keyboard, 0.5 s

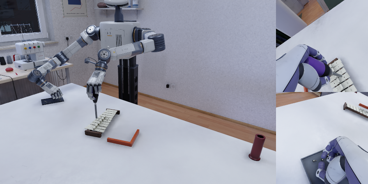R -588 602 1343, 11 95 29, 94 0 -35, 2, tips 17 35 106, 18 59 108, 6 44 74, -10 40 66, -21 39 59. L -230 427 977, 2 100 0, 36 -1 93, 27, tips 15 -23 124, 24 -65 125, 6 -65 125, -10 -44 56, -22 -42 51. Base. Camera 617, 0 38 93, 100 -1 0

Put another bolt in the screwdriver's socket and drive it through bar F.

L> a3 f10 w4 x15
